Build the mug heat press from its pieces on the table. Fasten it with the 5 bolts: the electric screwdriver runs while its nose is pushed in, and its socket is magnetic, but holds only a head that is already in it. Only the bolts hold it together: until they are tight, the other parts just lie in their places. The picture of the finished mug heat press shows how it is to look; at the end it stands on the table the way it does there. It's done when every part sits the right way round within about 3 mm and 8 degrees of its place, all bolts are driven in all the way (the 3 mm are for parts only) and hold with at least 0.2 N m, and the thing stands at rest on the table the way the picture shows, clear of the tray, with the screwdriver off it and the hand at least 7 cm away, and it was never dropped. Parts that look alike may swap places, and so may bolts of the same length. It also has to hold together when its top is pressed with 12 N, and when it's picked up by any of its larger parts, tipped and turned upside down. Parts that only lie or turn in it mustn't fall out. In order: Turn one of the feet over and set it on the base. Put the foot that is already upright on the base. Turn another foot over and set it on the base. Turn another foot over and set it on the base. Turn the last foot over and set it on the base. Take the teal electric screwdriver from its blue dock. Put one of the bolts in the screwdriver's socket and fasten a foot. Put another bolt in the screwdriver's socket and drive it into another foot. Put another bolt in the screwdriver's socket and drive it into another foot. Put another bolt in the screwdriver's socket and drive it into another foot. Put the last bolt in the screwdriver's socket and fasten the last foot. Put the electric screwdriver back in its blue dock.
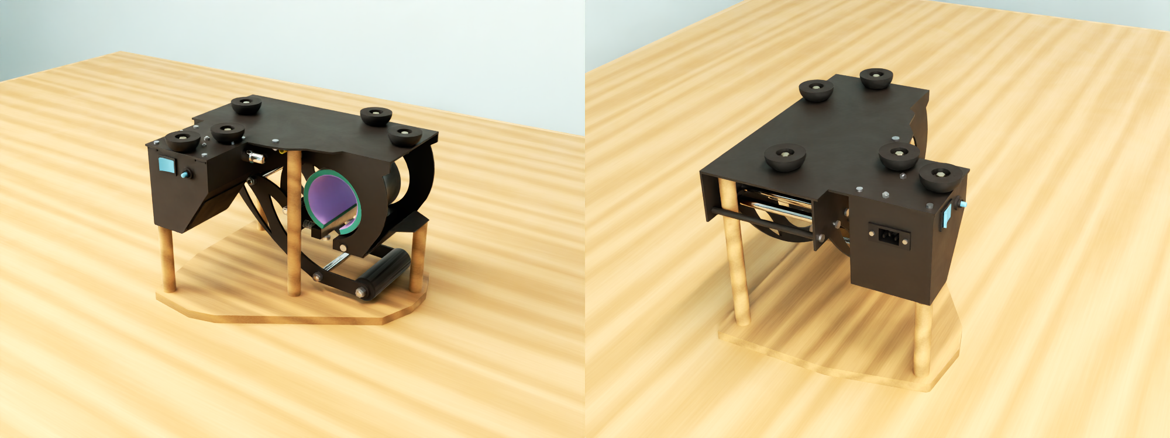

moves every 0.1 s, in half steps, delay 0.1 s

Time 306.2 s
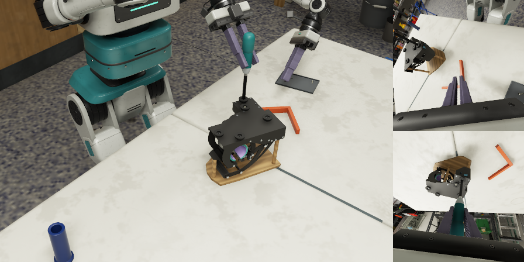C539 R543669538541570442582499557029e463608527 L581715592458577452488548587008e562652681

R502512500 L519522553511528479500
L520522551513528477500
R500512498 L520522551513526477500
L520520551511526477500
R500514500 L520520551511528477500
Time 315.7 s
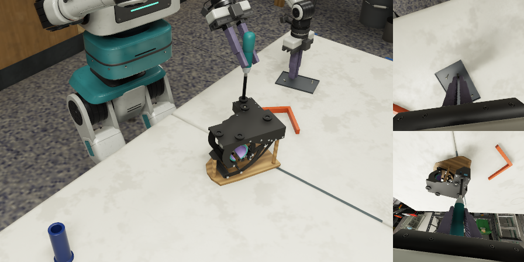C539 R544667538541571443582499557029e463608527 L600738633501600499572500570008e557638689

R530462507500480498500
R544476508498472498500
R550482508500468500500
R550484508500466500500
R550484508500466498500
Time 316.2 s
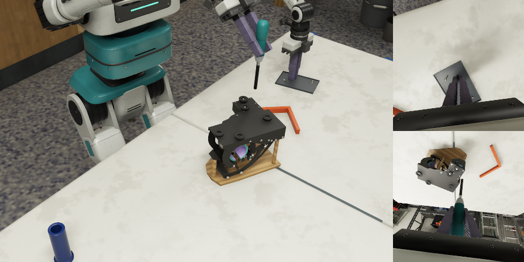C539 R554660540552572454567499575029e461606525 L599739633501600499572500570008e557639688

R547486510500468498500
R536488506500476498500
R524492505500484498500
R512496503500492500500
hold
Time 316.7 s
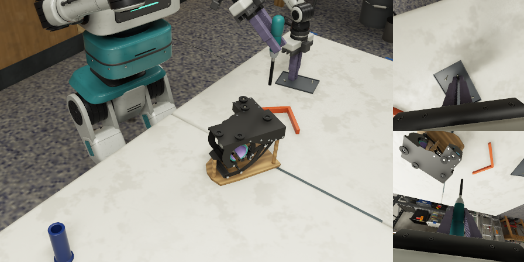C539 R565657542562571467548499588029e461609522 L599739633501600499572500570008e557639688

hold
L498502500500500500492
hold
hold
hold
hold
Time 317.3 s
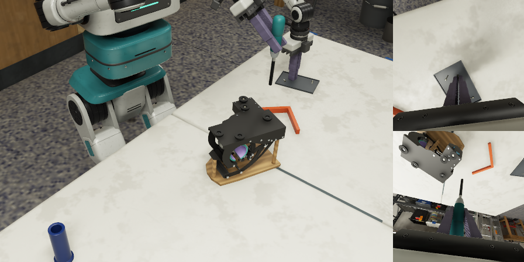C539 R565657542562571467548499588029e461609522 L599739633501600499572500570002e557639688

R500498500
hold
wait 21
L500492500
L500476498
L497464488498496504500
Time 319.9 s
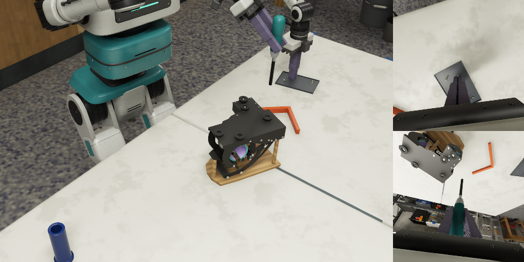C539 R565657542562571467548499588029e461609522 L599738633501600499572500570002e557639688

L489470476495486512500
L484478465491478518500
L480482459491476520500
L478482455491474520500
L478480451489474523500
